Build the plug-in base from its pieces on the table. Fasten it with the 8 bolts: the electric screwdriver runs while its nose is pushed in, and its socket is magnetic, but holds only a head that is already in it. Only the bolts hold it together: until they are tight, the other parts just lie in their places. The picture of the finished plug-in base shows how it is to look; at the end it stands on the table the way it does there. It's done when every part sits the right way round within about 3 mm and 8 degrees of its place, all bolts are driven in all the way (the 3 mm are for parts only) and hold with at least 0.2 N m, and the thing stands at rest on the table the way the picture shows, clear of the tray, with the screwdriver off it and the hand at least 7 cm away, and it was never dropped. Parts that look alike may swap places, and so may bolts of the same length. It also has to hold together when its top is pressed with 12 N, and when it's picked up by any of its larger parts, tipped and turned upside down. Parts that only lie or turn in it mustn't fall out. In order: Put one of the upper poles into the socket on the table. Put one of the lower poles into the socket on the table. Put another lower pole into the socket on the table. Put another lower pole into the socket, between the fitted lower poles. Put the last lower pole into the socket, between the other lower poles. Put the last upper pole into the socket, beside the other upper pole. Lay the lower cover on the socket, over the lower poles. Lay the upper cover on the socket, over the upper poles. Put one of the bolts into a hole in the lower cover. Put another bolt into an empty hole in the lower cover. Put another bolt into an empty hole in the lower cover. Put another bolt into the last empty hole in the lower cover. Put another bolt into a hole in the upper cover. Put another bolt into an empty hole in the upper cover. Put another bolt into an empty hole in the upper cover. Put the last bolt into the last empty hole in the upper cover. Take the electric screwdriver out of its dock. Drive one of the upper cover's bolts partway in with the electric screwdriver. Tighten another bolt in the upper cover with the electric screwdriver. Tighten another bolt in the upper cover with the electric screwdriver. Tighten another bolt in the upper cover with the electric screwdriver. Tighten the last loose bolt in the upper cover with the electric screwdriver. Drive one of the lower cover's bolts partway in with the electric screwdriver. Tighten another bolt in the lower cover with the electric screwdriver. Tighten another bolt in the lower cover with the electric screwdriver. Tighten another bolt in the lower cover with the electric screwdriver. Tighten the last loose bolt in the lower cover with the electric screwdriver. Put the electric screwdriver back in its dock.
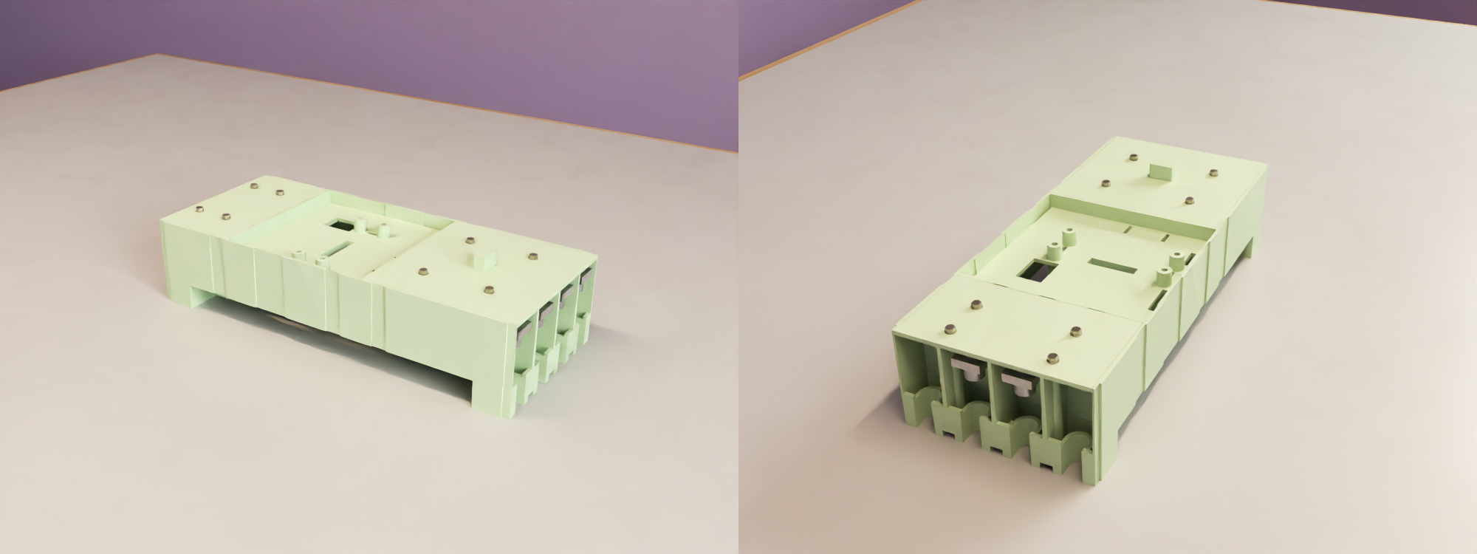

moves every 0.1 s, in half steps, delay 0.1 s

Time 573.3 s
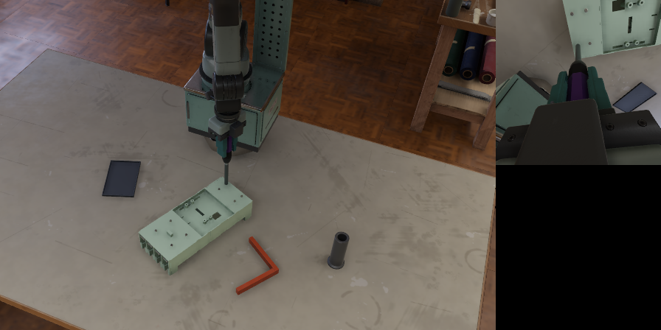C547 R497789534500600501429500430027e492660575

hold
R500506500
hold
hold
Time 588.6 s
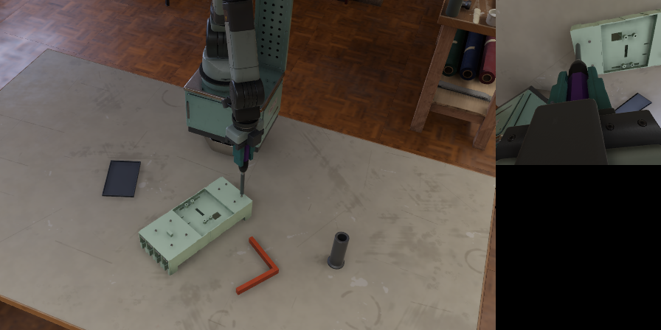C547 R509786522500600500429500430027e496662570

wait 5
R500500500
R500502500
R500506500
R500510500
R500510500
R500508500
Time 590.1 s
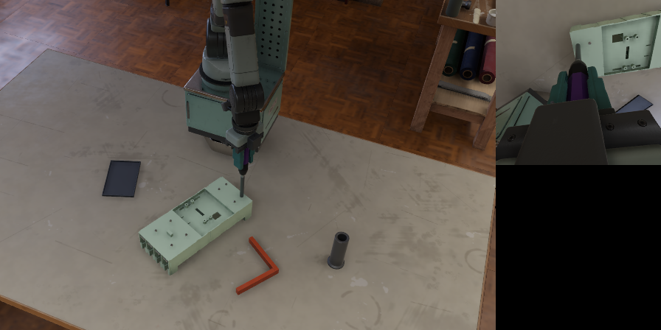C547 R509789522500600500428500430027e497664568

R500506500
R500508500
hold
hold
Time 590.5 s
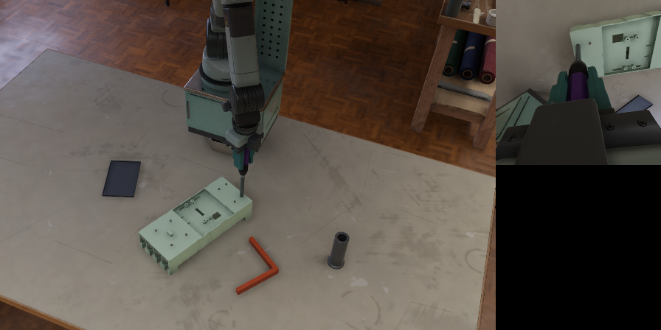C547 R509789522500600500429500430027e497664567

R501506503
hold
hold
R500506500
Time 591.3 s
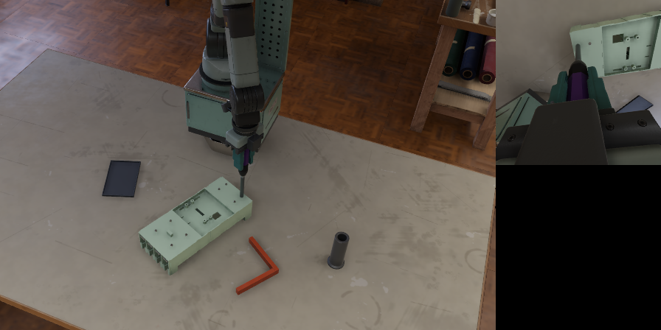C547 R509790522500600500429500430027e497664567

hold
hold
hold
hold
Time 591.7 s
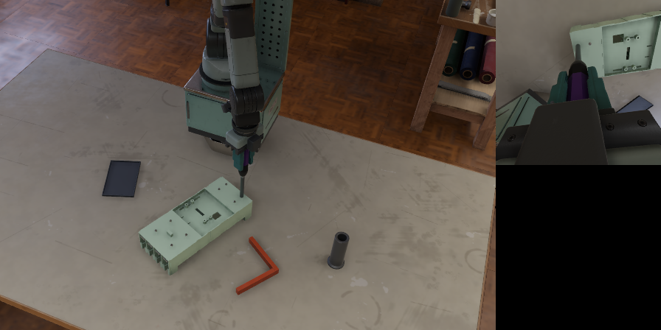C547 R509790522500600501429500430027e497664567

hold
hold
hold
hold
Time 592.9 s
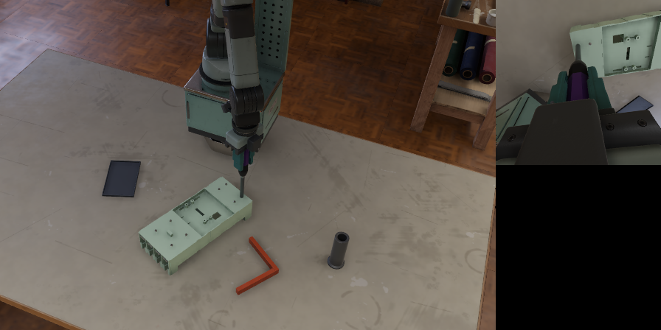C547 R509790522500600501429500430027e497664567

R500492500500490500500
R500490500
hold
hold
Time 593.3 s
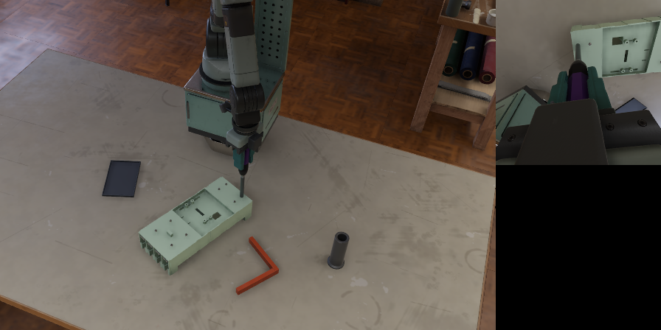C547 R509789522500600501433500425027e496664568

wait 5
R500496500
R498494499
R497486501
R493480496
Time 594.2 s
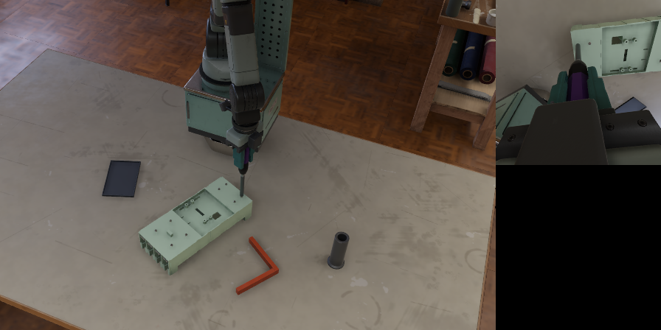C547 R508788522500600501433500426027e496663568

R480478482
R462482465500502500500
R443488446
R431492432500504500500
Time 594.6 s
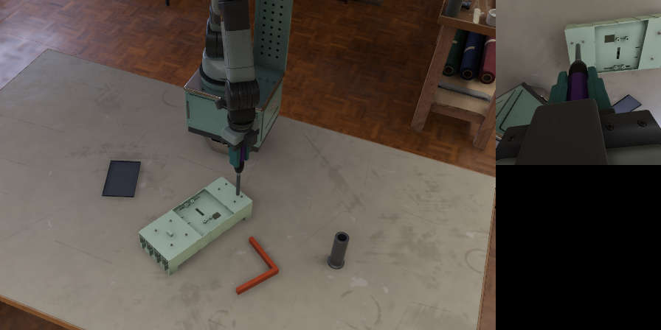C547 R504784518500600501433500426027e494663569

R423496425
R425498426498502499500
R423500425498502499500
R427502430499504502500
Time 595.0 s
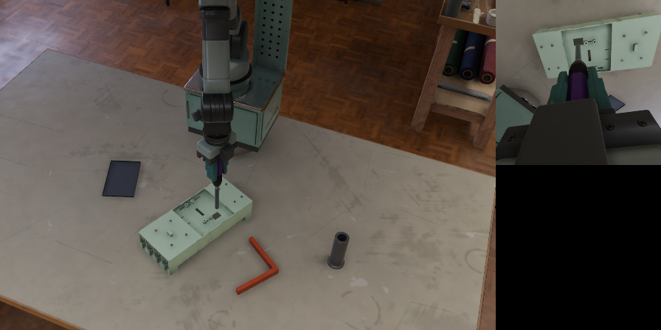C547 R489783504500600501431501427027e487667561

R433504435499504502500
R443504443
R463508463
R480512482
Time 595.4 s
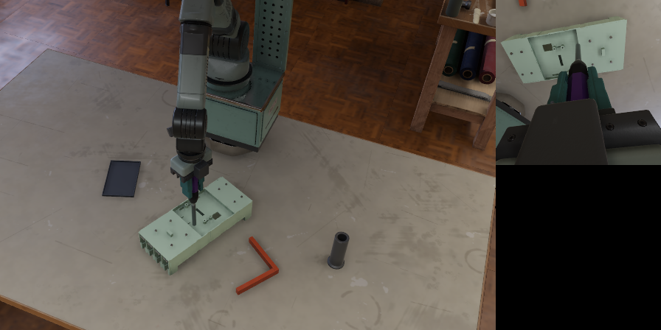C547 R475784490500600501430501429027e480674553

R492510493
hold
hold
hold
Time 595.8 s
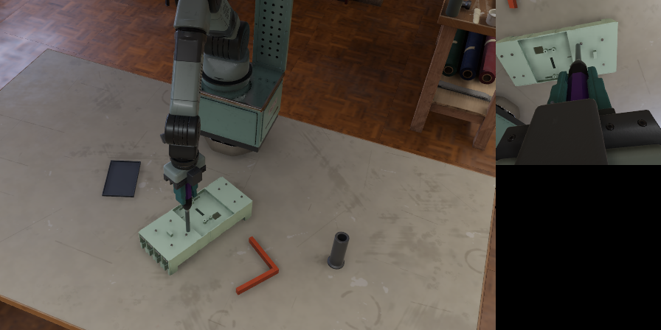C547 R472786487500600500430500429027e479676551

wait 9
R498500499
R497502496
R494504494
R492506493
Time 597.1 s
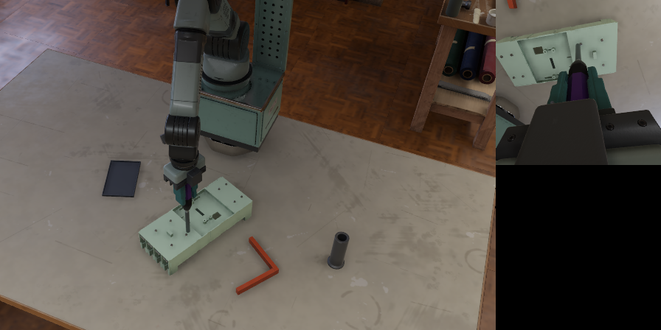C547 R472786487500600500430500429027e479676550

R492508493
R497506496
R501504498
hold
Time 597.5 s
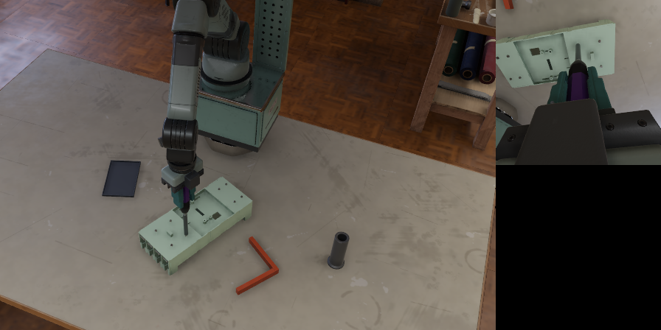C547 R471788486500600500430500429027e478678549

R503504499
hold
R501502498
R499502497
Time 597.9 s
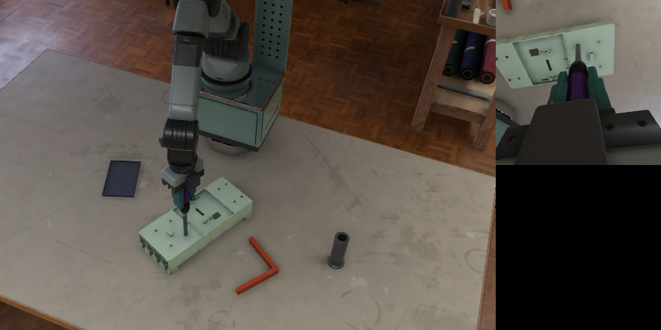C547 R471788486499600500430499429027e478678549

R500502496
hold
hold
hold
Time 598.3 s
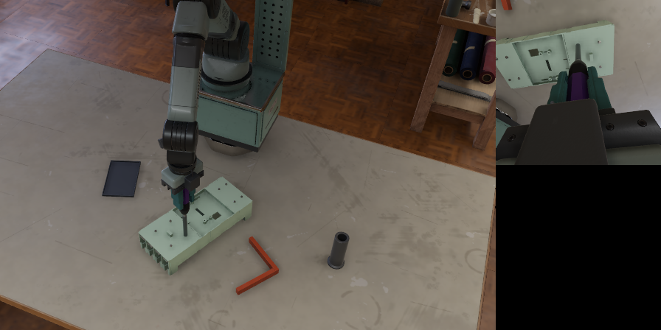C547 R471788485499600501430500429027e478678548

R500500500
hold
hold
R501500503
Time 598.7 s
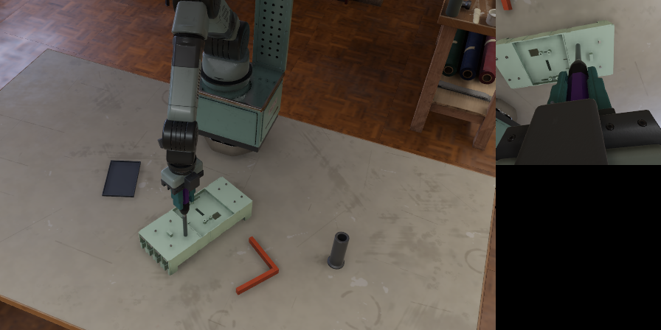C547 R471788485499600500430500429027e478678548

R502502505
R501506503
R501508503
R502508501
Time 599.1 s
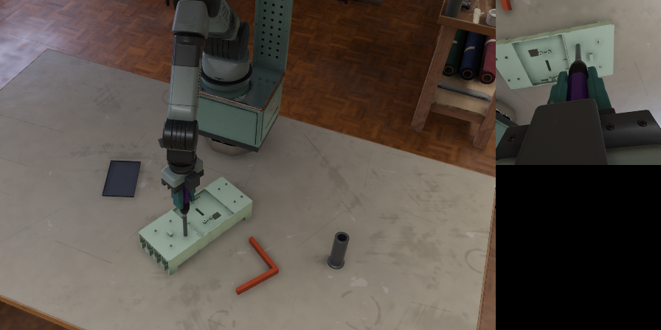C547 R471788485499600500430499429027e478678549

hold
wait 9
R501504503
R499500502
R501498503
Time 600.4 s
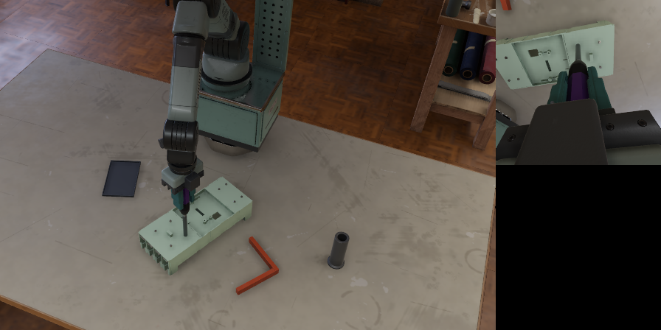C547 R471788485499600500430499429027e478678549

R503500504
R504502505
R503502506
R503500506
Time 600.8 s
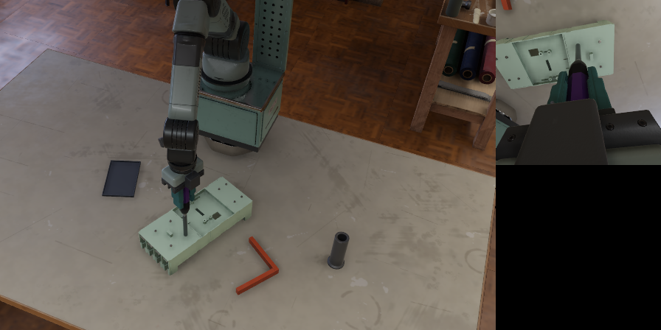C547 R471788486499600500430499429027e478678549

R501498503
hold
hold
R500498500
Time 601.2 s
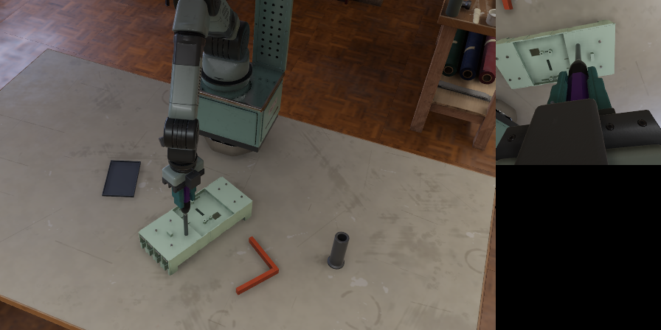C547 R471788486499600499430499429027e478677549

R497498496
R497502496
R498506499
R499506502
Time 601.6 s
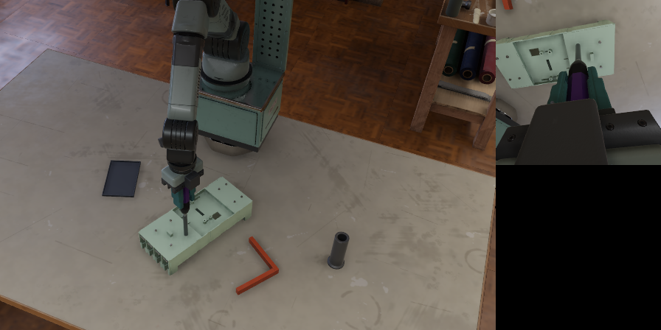C547 R471788486500600500430500429027e478678549

R499508502
R499508502
R498508499
hold
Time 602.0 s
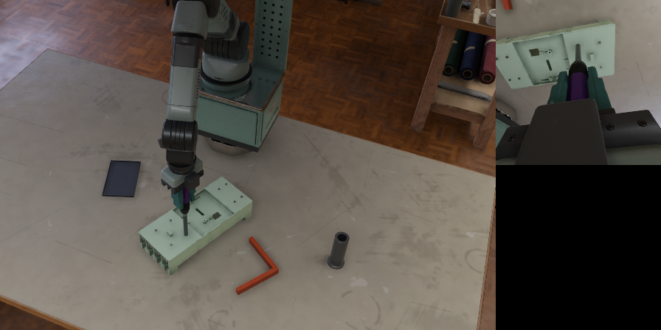C547 R471789486500600500430500429027e478678549

hold
hold
hold
hold
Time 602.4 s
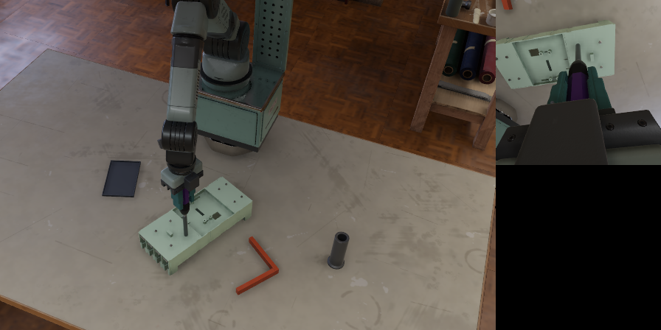C547 R471789486500600500430500429027e478678548

hold
hold
hold
hold
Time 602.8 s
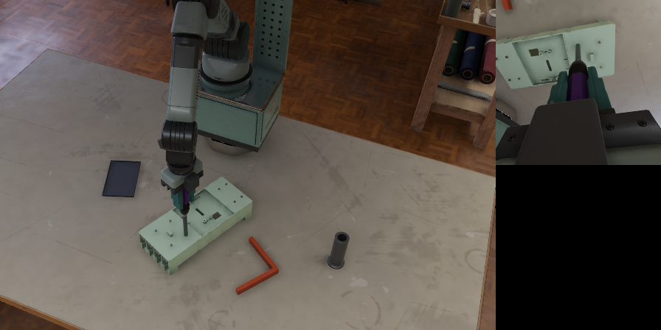C547 R471789486500600500430500429027e478678548

R500508500
hold
hold
hold
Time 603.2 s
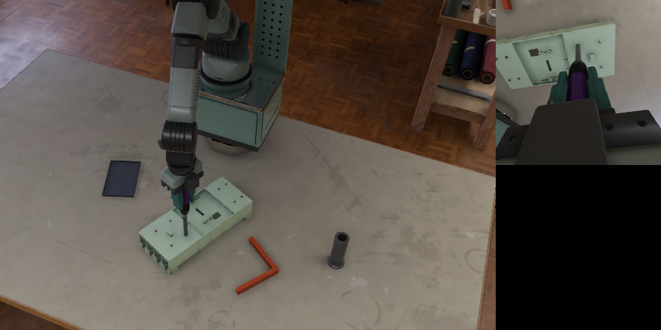C547 R471789486500600501430500429027e478679548

hold
hold
hold
R499506502
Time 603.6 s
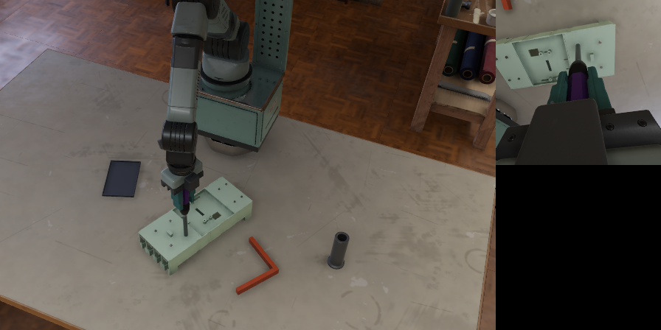C547 R471789486500600501430500429027e478679548

hold
R499506502
hold
hold
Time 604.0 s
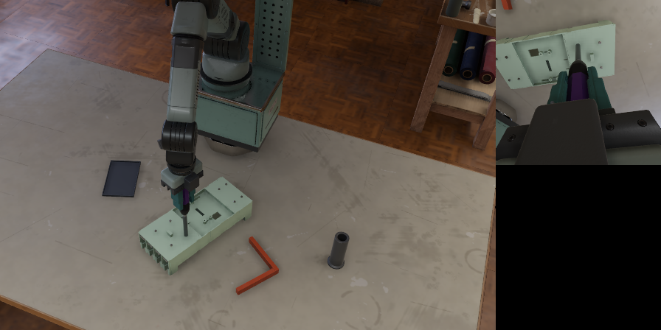C547 R471789486500600500430500429027e478678548

hold
hold
hold
hold
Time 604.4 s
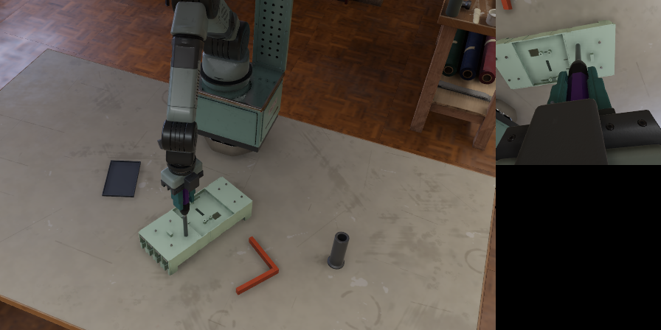C547 R471789486500600500430500429027e478678548

R499504502500496500500
R499498502500490500500
R499494502
R502492501500496500500
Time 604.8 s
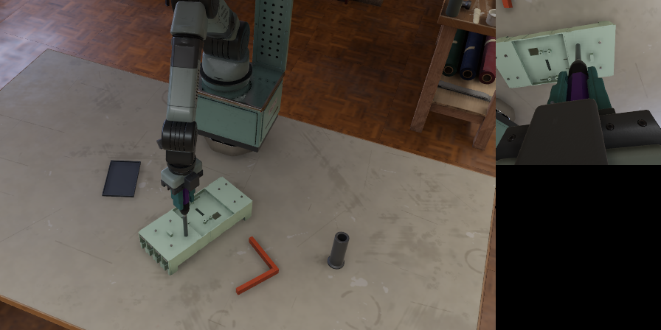C547 R471789486500600500432500426027e477678549

R502490501
R500490500502500501500
hold
hold
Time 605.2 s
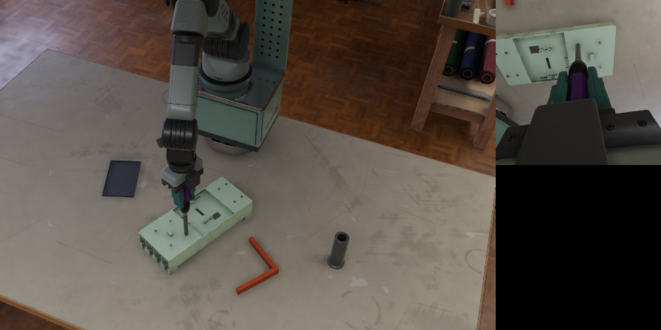C547 R471788486500600500433500425027e477678549

R500500500
hold
hold
hold
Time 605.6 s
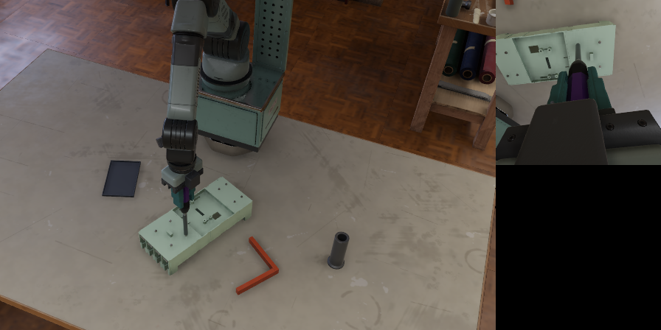C547 R471788486500600501433500425027e478678549

hold
hold
hold
hold
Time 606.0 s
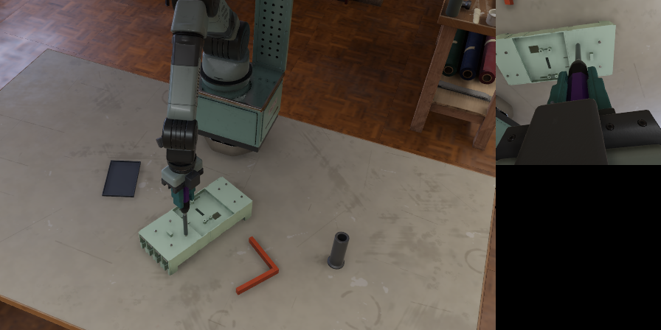C547 R471788486500600501433500425027e478678549

hold
hold
hold
hold
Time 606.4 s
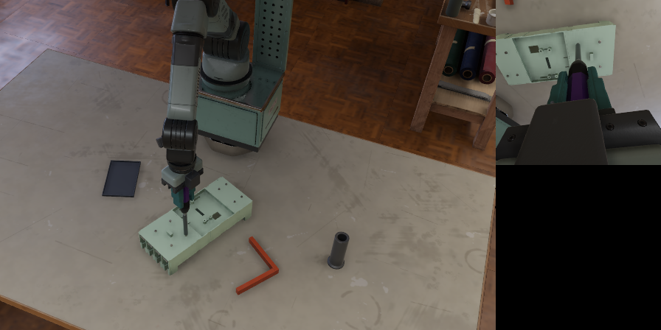C547 R471788486500600501433500425027e478678549

hold
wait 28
R501498498
R500494500
R496488500
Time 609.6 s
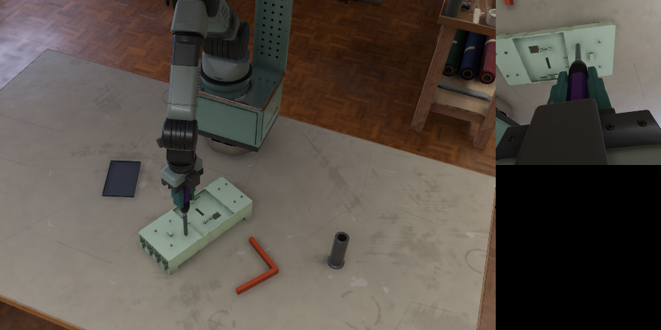C547 R471787486500600501433500425027e478678549

R485482503
R461482508500504500500
R440486513500506500500
R430494511500506500500
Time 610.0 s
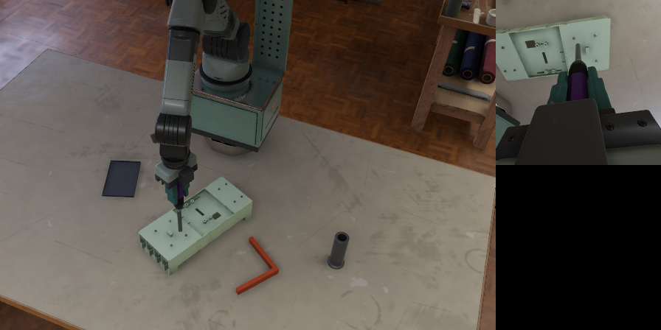C547 R465784487499600501432500427027e476677551

R436502508500506500500
R454508504
R473508503
R490506501
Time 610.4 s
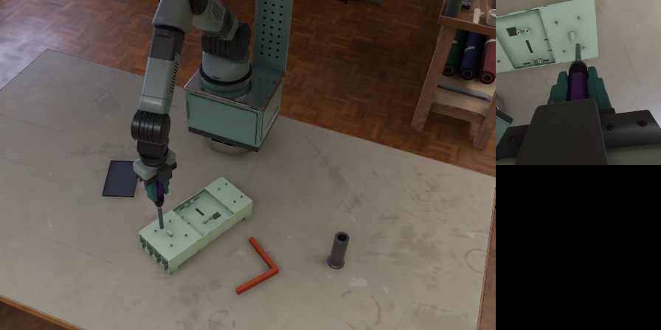C547 R454785488500600501430500429027e470678552

hold
hold
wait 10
R497500501
R491502500
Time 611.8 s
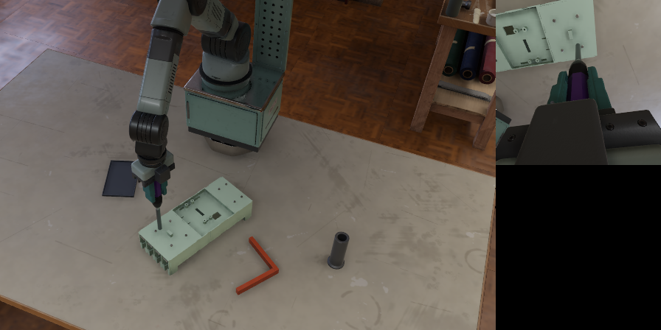C547 R453786489500600501430500429027e470678551

R487504499
R485506498
R488506498
R492506498
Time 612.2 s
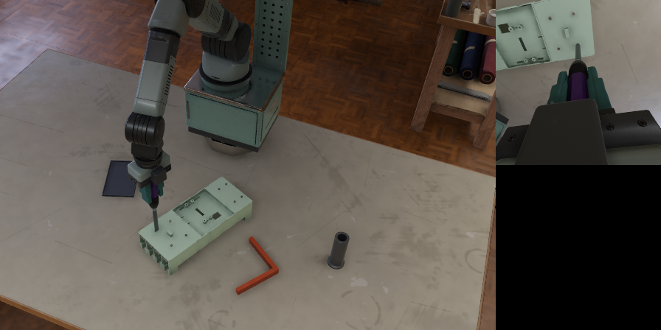C547 R451787489500600501430500429027e468679551

R497506498
R500504500
hold
R503500502
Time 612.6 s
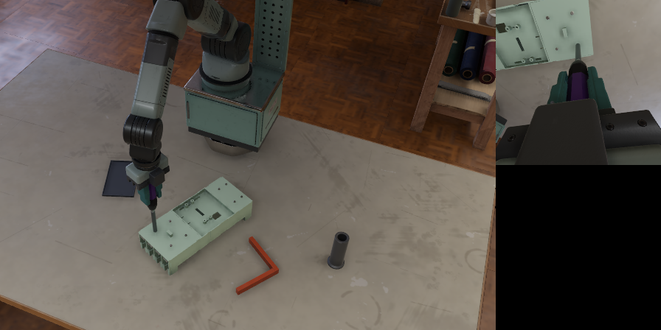C547 R450788488500600501430500429027e468680550

R503500502
R503500502
R503500504
hold
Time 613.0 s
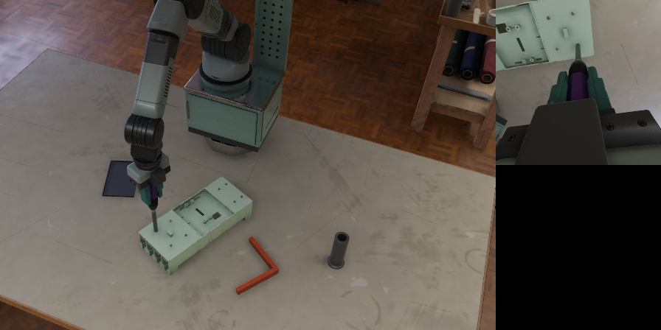C547 R450788489499600500430500429027e468680550

hold
R503498502
hold
hold
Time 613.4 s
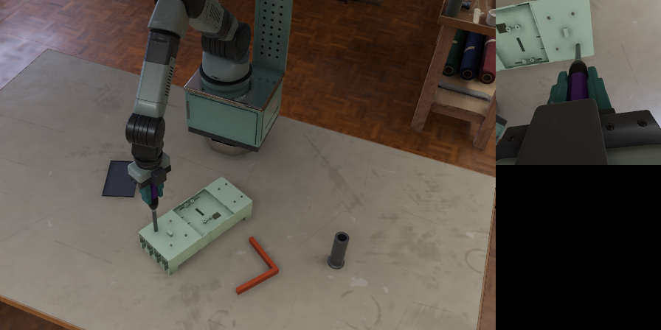C547 R451788489499600500430499429027e468679551

R500498500
R498498499
R497500496
R497504496
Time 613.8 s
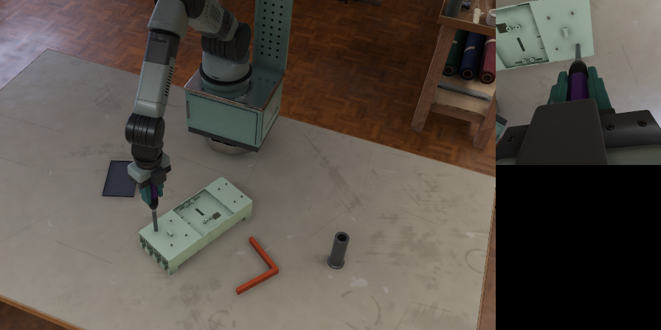C547 R451788489499600500430500429027e468679551

R498506499
R500506500
R502508501
hold
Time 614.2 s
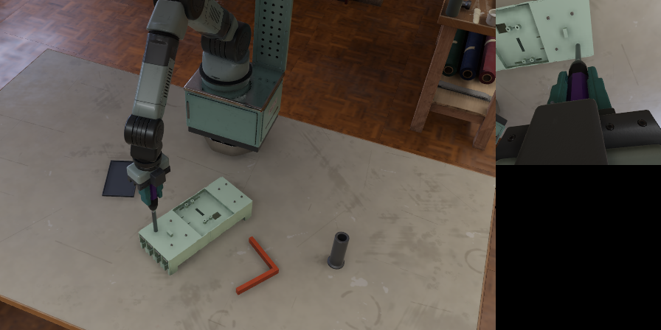C547 R450789488500600501430500429027e468680550

hold
hold
hold
hold
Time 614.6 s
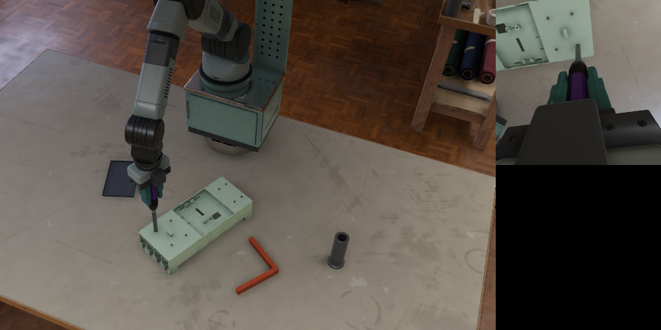C547 R450789488499600501430500429027e468680550

hold
hold
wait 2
R500506500
R500508500
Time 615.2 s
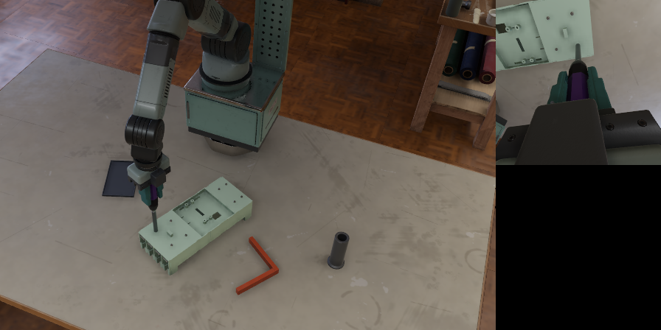C547 R450789489499600501430500429027e468680550

R500510500
hold
R502508501
hold
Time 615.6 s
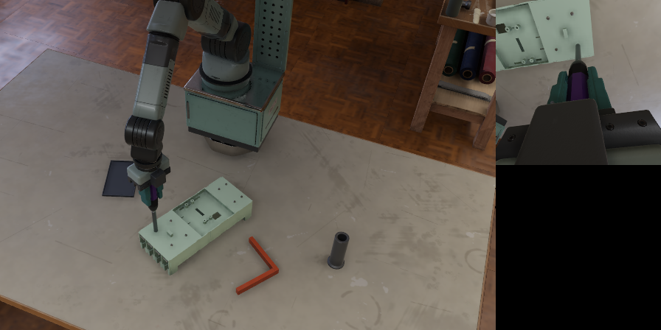C547 R450789488499600501430500429027e468680550

hold
R500508500
hold
hold
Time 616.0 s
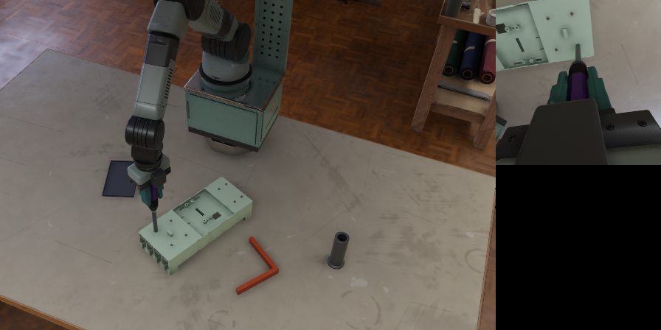C547 R450789488499600501430500429027e468680550

R500508500
hold
hold
hold
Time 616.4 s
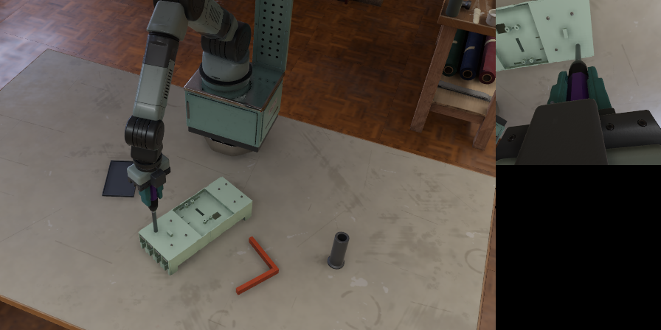C547 R450789488499600501430500429027e468680550

hold
R499508502
hold
hold
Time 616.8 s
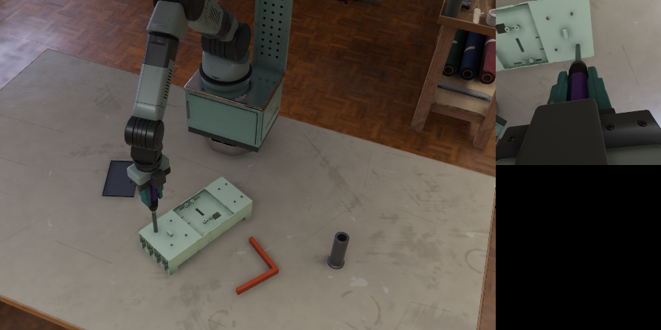C547 R450790488500600501430500429027e468680550

hold
hold
hold
hold
